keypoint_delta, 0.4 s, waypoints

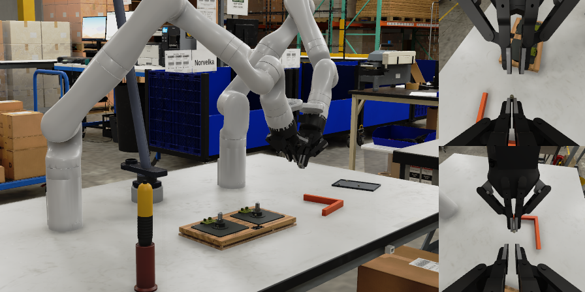R 214 337 1718, 31 78 55, 86 1 -51, 11. L 255 366 1780, -29 81 -51, -87 0 49, 2. Camera 1275, 0 18 98, 100 -1 0

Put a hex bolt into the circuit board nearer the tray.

R511519513506493508506492508 L500500500504500498496500502
